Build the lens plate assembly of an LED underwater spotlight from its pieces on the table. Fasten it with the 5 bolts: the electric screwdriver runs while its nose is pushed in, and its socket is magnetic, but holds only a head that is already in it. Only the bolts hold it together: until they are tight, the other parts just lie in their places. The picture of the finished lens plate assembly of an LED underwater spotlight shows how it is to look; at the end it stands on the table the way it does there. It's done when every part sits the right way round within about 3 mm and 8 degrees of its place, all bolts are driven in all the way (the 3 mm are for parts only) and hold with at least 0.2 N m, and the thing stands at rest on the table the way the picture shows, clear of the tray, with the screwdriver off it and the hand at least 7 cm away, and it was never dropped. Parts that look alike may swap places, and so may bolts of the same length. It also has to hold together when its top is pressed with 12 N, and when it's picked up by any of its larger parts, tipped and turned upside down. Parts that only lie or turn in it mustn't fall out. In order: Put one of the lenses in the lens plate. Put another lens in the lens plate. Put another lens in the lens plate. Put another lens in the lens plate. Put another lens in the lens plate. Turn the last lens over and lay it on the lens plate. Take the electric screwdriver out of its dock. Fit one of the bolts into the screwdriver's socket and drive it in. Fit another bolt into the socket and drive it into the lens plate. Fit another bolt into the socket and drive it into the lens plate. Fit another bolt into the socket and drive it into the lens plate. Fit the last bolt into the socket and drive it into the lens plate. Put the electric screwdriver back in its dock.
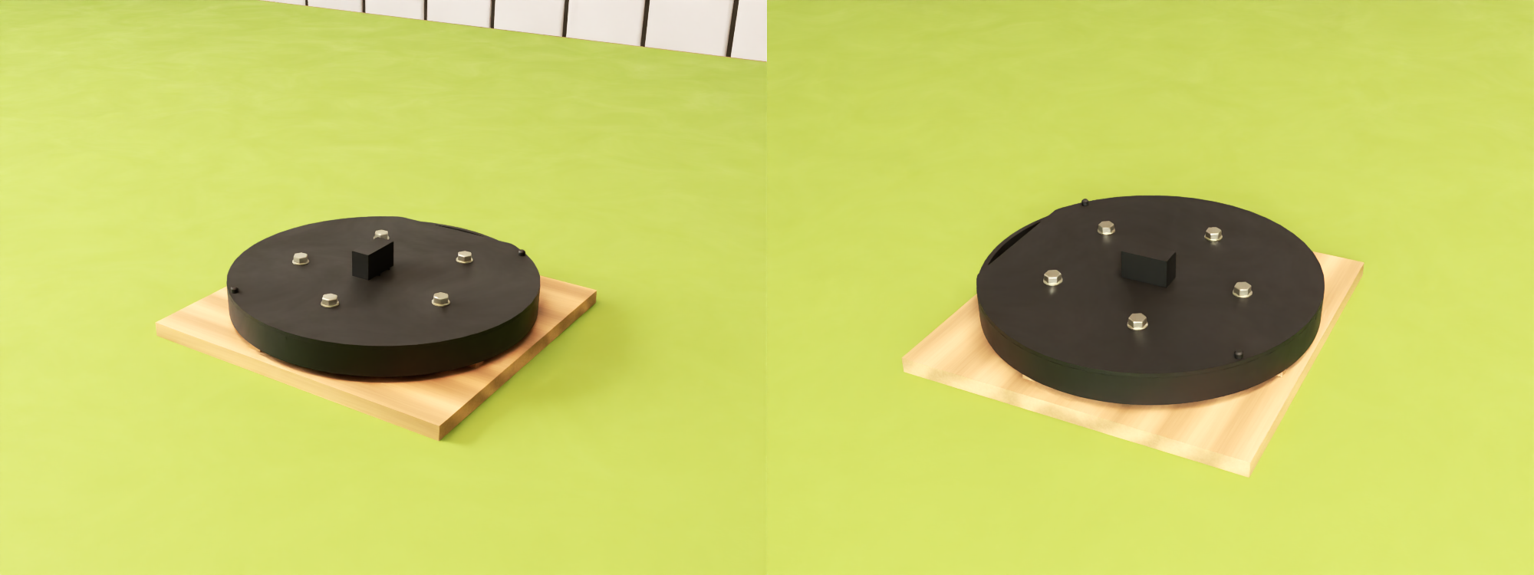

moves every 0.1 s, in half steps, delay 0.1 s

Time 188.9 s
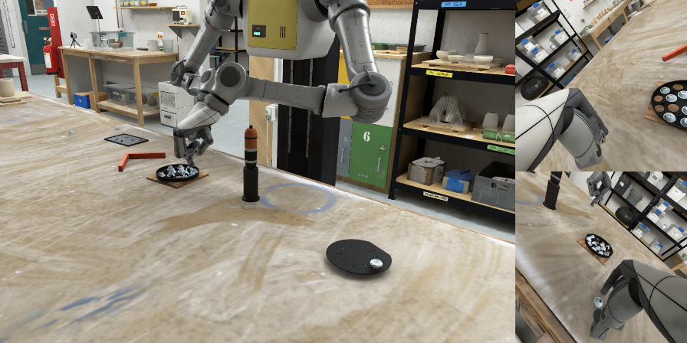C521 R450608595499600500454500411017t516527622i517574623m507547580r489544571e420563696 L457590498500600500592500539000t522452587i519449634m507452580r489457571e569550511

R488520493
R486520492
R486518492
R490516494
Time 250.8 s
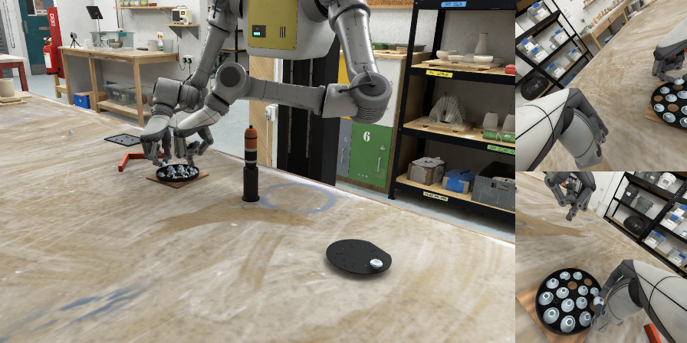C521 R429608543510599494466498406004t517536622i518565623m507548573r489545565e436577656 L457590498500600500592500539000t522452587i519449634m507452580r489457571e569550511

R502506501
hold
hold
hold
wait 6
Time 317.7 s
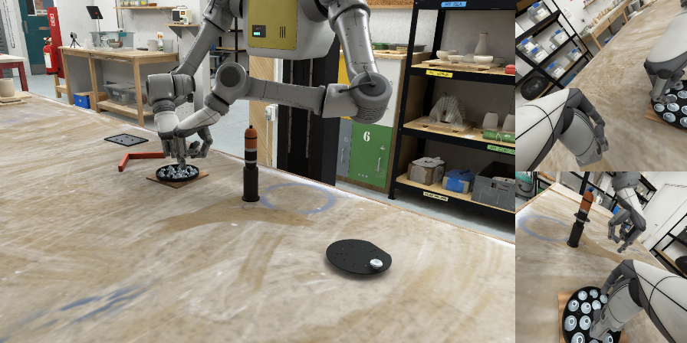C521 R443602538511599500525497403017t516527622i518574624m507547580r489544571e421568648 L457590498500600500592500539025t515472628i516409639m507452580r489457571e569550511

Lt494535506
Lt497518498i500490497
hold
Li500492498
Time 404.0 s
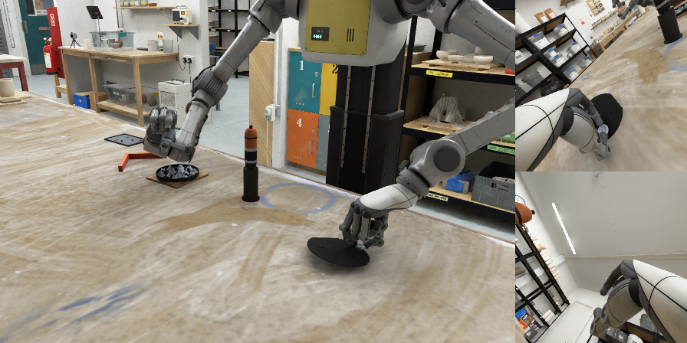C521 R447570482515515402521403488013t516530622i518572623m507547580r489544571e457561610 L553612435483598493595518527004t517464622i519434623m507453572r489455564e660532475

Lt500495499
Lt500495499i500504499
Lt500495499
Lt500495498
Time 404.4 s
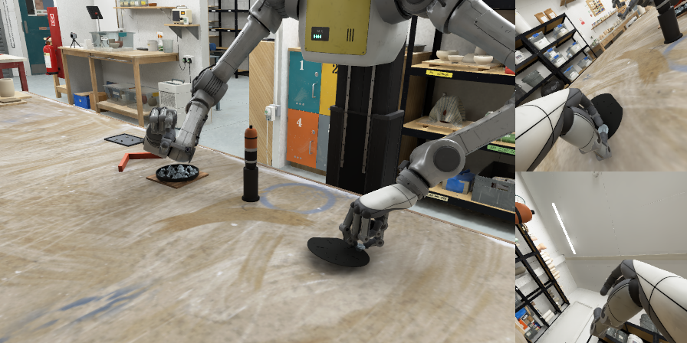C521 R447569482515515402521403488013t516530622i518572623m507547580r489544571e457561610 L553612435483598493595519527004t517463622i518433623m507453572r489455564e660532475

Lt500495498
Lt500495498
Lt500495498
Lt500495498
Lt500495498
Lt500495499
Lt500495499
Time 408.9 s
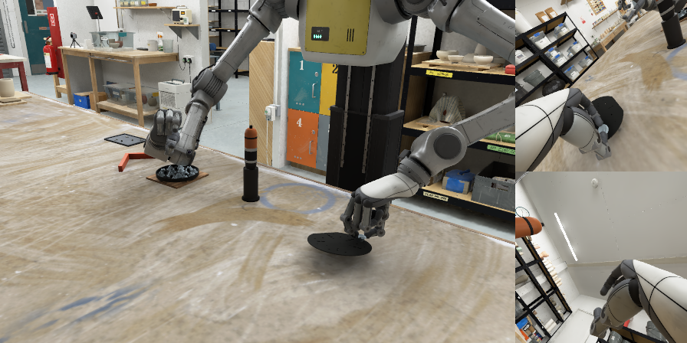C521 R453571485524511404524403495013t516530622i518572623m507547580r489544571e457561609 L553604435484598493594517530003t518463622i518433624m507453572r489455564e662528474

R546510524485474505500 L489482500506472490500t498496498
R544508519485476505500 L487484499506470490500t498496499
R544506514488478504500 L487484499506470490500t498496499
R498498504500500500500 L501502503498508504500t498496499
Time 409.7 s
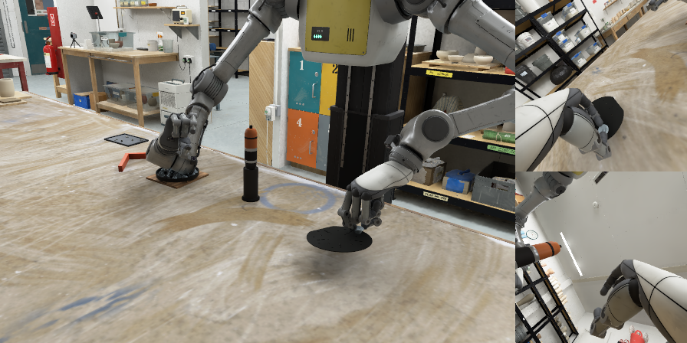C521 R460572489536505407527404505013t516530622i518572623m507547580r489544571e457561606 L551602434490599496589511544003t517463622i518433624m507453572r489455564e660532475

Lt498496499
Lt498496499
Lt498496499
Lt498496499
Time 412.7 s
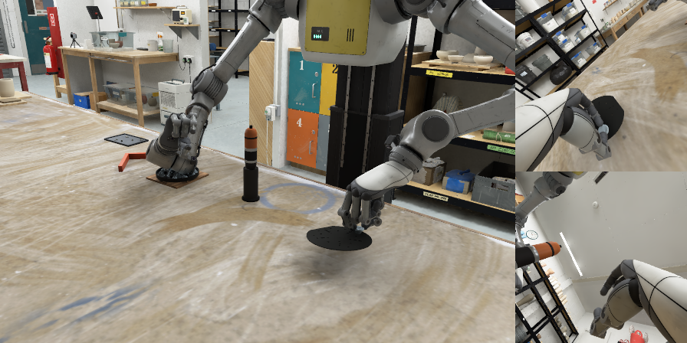C521 R460572489536505407527404505013t516530622i518572623m507547580r489544571e457561606 L551602435490599496589511544003t517463622i519434624m507453572r489455564e660532475

Lt498496498
Lt498496498
Lt498496499
Lt498496499
Lt498496499
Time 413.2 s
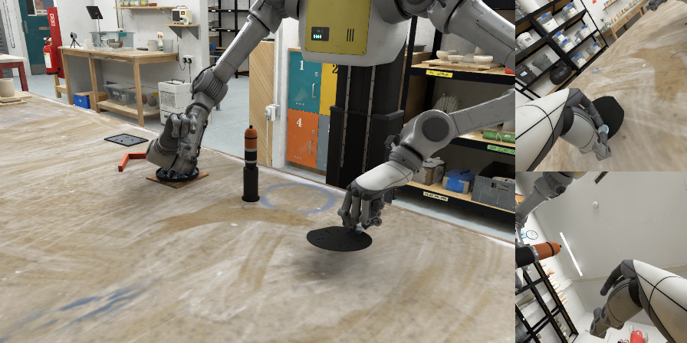C521 R460572489536505407527404505013t516530622i518572623m507547580r489544571e457561606 L551602435490599496589511544003t517463622i519434624m507453572r489455564e660532475

Lt498496499
Lt498496499
Lt498496499
Lt498496499
Lt498496499
R501490503 Lt498496499
R501480503 Lt498496499
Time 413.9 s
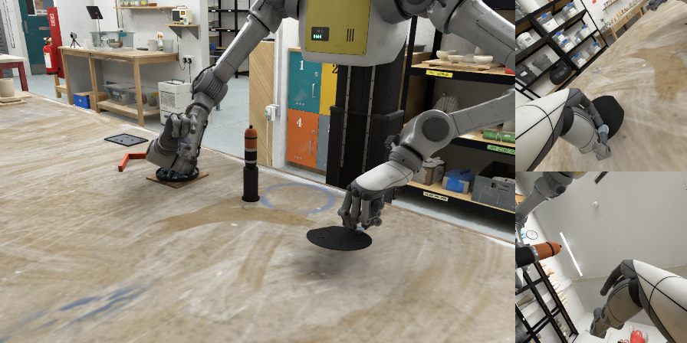C521 R460572489536505407527404505013t516530622i518572623m507547580r489544571e457560607 L551602435490599496589511544003t517463622i519434624m507453572r489455564e660532475

R500468504 Lt498496499
R500458506 Lt498496499
R500450504 Lt498496498
R501448503 Lt498496498
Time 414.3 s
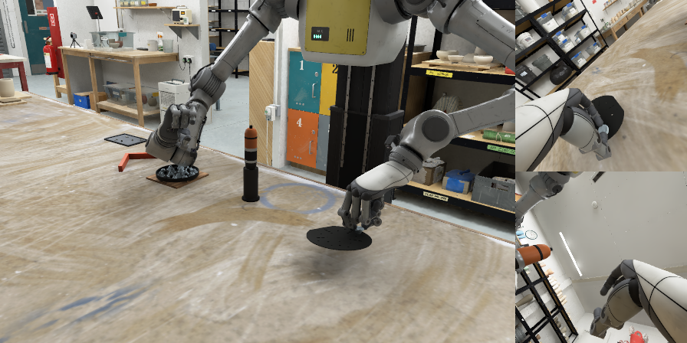C521 R460564489536505407527404505013t516530622i518572623m507547580r489544571e454559610 L551602435490599496589511544003t517463622i519434624m507453572r489455564e660532475

R502452501 Lt498496499
R499458502 Lt498496499
R499464502 Lt498496499
R499470502 Lt498496499
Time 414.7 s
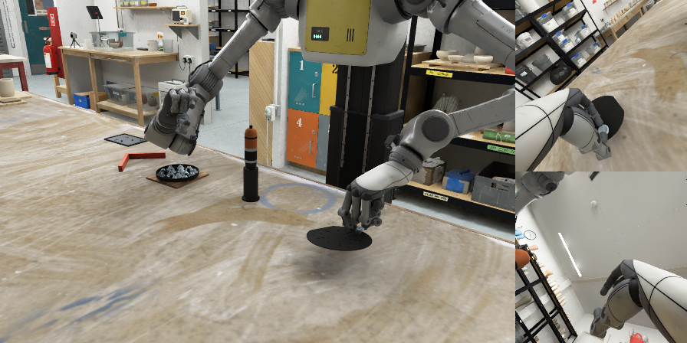C521 R460555489536505407527404505013t516530622i518572623m507547580r489544571e452557613 L551602435490599496589511544003t517463622i519434624m507453572r489455564e660532475

R499478502 Lt498496499
R499484502 Lt498496499
Lt498496499
Lt498496499
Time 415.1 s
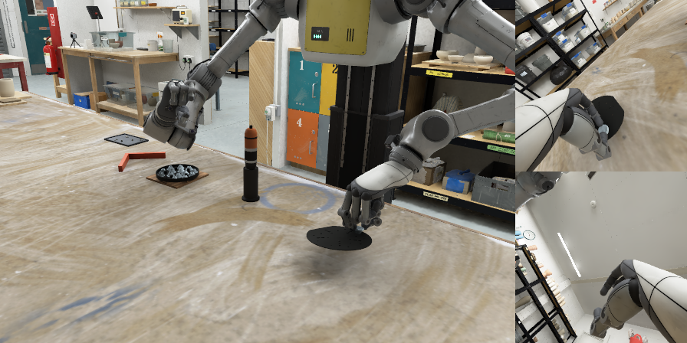C521 R460552488536505407527404505013t516530622i518572623m507547580r489544571e451556613 L551602435490599496589511544003t517463622i519434624m507453572r489455564e660532475

R500498504 Lt498496499
Lt498496499
Lt498496499
Lt498496499
Lt498496498
Lt498496498
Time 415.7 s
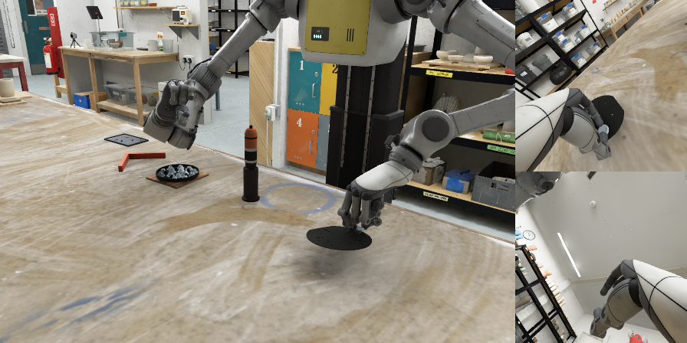C521 R460552489536505407527404505013t516530622i518572623m507547580r489544571e451556613 L551602435490599496589511544003t517463622i519434624m507453572r489455564e660532475

Lt498496499
Lt498496499
Lt498496499
Lt498496499
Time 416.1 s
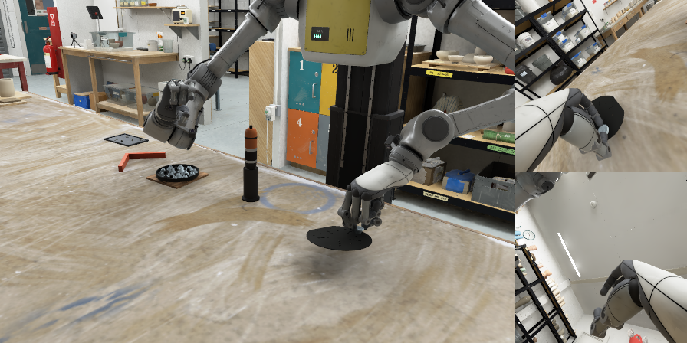C521 R460552489536505407527404505013t516530622i518572623m507547580r489544571e451556613 L551602435490599496589511544003t517463622i519434624m507453572r489455564e660532475

Lt498496499
Lt498496499
Lt498496499
Lt498496499
Lt498496499
Lt498496499
Lt498496499
Lt498496498
Lt498496498
Lt498496499
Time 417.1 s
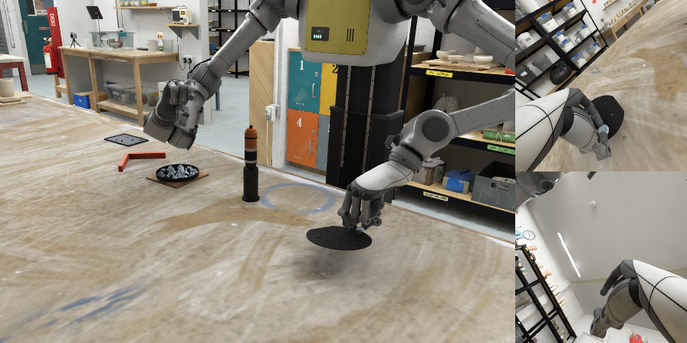C521 R460552489536505407527404505013t516530622i518572623m507547580r489544571e451556613 L551602435490599496589511544003t517463622i519434624m507453572r489455564e660532475

Lt498496499
Lt498496499
Lt498496499
Lt498496499
Lt498496499
Lt498496499
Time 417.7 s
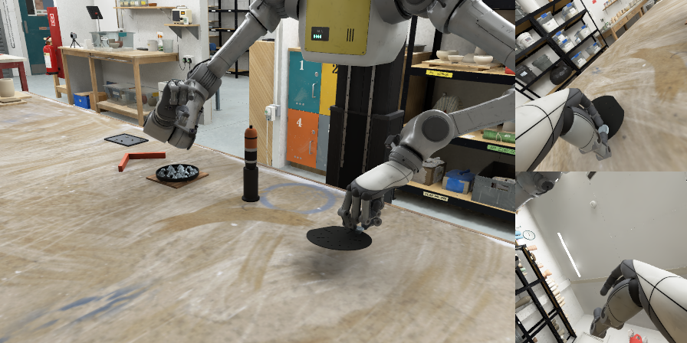C521 R460552489536505407527404505013t516530622i518572623m507547580r489544571e451556613 L551602435490599496589511544003t517463622i519434624m507453572r489455564e660532475

Lt498496499
Lt498496499
Lt498496499
Lt498496498
Lt498496498
Lt498496499
Lt498496499
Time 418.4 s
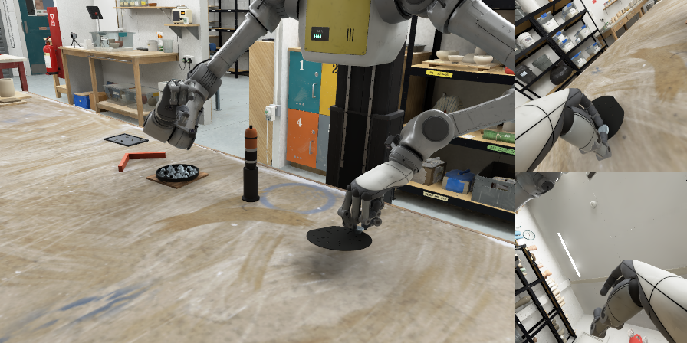C521 R460552489536505407527404505013t516530622i518572623m507547580r489544571e451556613 L551602435490599496589511544003t517463622i519434624m507453572r489455564e660532475

Lt498496499
Lt498496499
Lt498496499
Lt498496499
Lt498496499
Lt498496499
Lt498496499
Lt498496499
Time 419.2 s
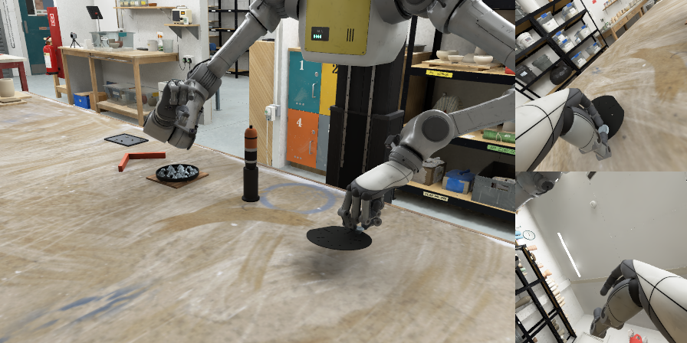C521 R460552489536505407527404505013t516530622i518572623m507547580r489544571e451556613 L551602435490599496589511544003t517463622i519434624m507453572r489455564e660532475

Lt498496498
Lt498496498
Lt498496499
Lt498496499
Lt498496499
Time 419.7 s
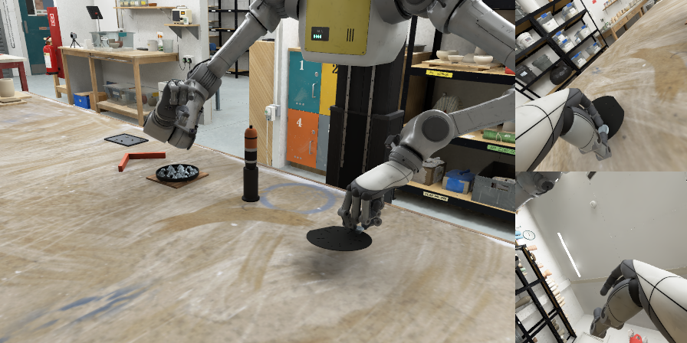C521 R460552489536505407527404505013t516530622i518572623m507547580r489544571e451556613 L551602435490599496589511544003t517463622i519434624m507453572r489455564e660532475

Lt498496499
R504500500498498499500 L499496502500498500500t498496499
R513504495498496499500 L497494501501494498500t498496499
R522506488496494498500 L496494500501488498500t498496499
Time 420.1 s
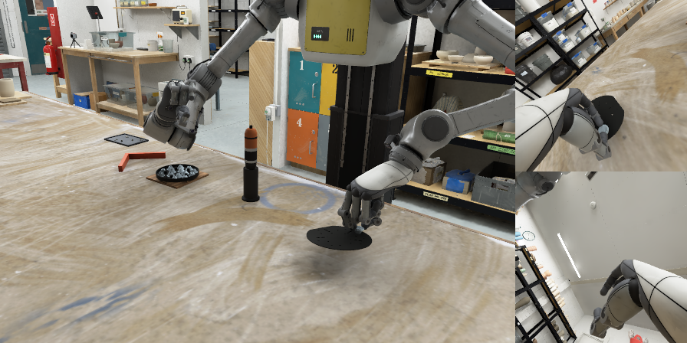C521 R461553488537504407526404506013t516530622i518572623m507547580r489544571e452557612 L551601434490599496589510545003t517463622i519434624m507453572r489455564e660532475

R530506485497492497500 L494492500502484496500t498496499
R532506485497490497500 L491490501502480494500t498496499
R530508486497490497500 L489486500502476494500t498496499
R524508489497492497500 L489486500505470493500t498496498
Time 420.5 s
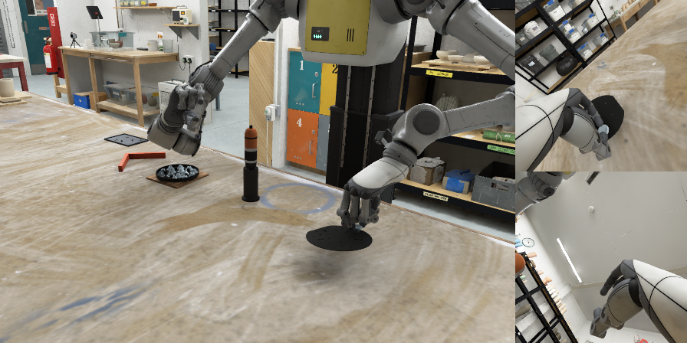C521 R467554484543501410523403510013t516530622i518572623m507547580r489544571e454558606 L550600434494600497581507558003t517463622i519434624m507453572r489455564e657537477

R522506490499494497500 L487486499505468493500t498496498
R518506494498494499500 L485484500505468493500t498496499
R512504496 L483480499505468493500t498496499
L481478499509470493500t498496499
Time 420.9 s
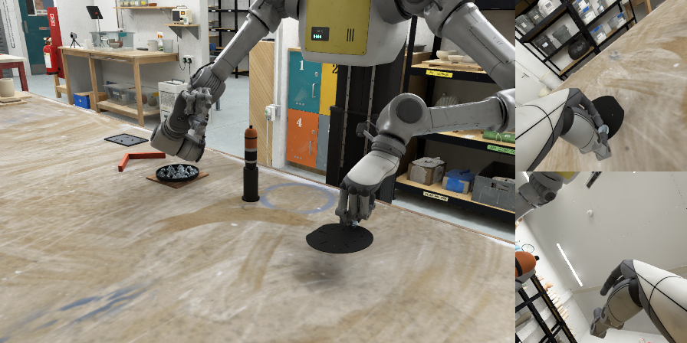C521 R471556482546499411522403513013t516530622i518572623m507547580r489544571e456558602 L547597433499600500566501575003t517463622i519434624m507453572r489455564e651543477

R502498501 L478476500513470495500t498496499
L477476499515470495500t498496499
L477474499515472495500t498496499
L477474499515472495500t498496499
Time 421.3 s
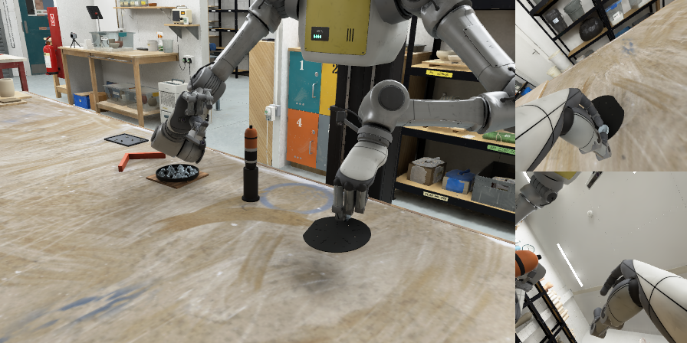C521 R471556482546499411522403512013t516530622i518572623m507547580r489544571e456558602 L543593433500599511548490587003t517463622i519434624m507453572r489455564e641546473

L477474499515472495500t498496499e448500478
L476472501517472496500t498496498
L474470500518474499500t498496498
L473468502522476500500t498496499
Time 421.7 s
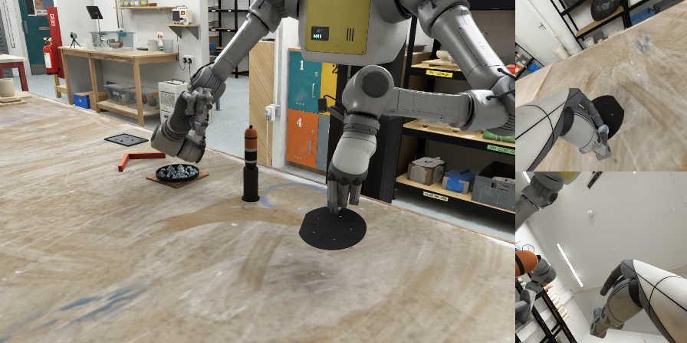C521 R471556482546499411522403512013t516530622i518572623m507547580r489544571e456558602 L538588433499597523530478593003t517463622i519434624m507453572r489455564e632546470

L471464501525478502500t498496499
L472464504524480504500t498496499
L472466505524480504500t498496499
L472466505526480505500t498496499
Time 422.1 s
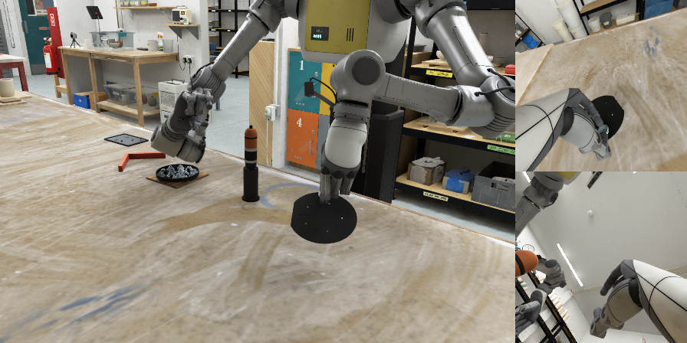C521 R471556482546499411522403512013t516530622i518572623m507547580r489544571e456558602 L532581434491591540516462591003t517463622i519434624m507453572r489455564e623546467

L472466505526480506500t498496499
L474466506526480506500t498496499
L472464505526482506500t498496499
L470464509527484507500t498496498e468482482
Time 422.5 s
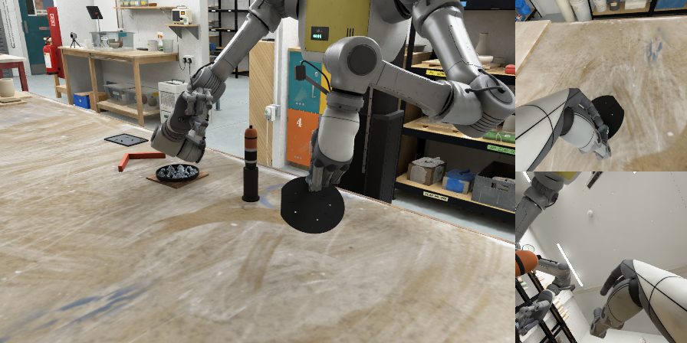C521 R471556482546499411522403512013t516530622i518572623m507547580r489544571e456558602 L525574435481581555505445583003t517463622i519434624m507453572r489455564e615545465

L469464513527484507500t498496498e478472476
L467462517528486510500t498496499e487464473
L466460520527488513500t498496499e487470479
L463458521528490516500t498496499
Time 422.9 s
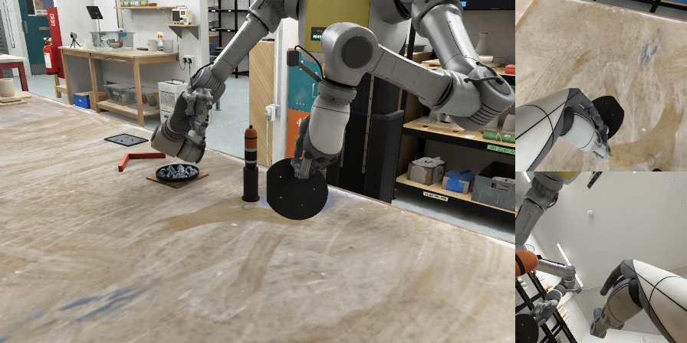C521 R471556482546499411522403512013t516530622i518572623m507547580r489544571e456558602 L518566439469567567502430571003t517463622i519434624m507453572r489455564e612539461

L465460522529490514500t498496499
R501498503 L462460523529490514500t498496499
L461462525528490516500t498496499
L458462528528490516500t498496498
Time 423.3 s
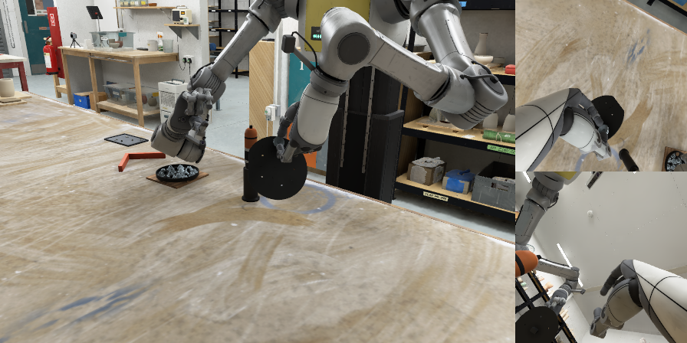C521 R471556482546499411522403512013t516530622i518572623m507547580r489544571e456558602 L509557444458548577506417555003t517463622i519434624m507453572r489455564e607540461

L456462532529492514500t498496498
L450462537528494516500t498496498
L445464544526494515500t498496499
L444464550522494514500t498496499
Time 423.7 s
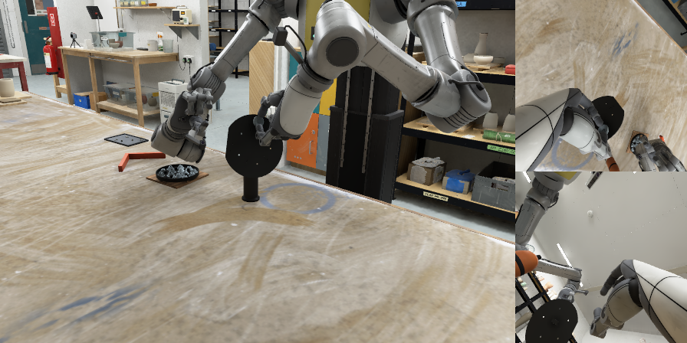C521 R471556482546499411522403512013t516530622i518572623m507547580r489544571e456558602 L498549451449527582513408538003t517463622i519434624m507453572r489455564e600543464

L446464551519496512500t498496499
L453470550517498511500t498496499
L458474543515498511500t498496499
L462476538513498510500t498496499
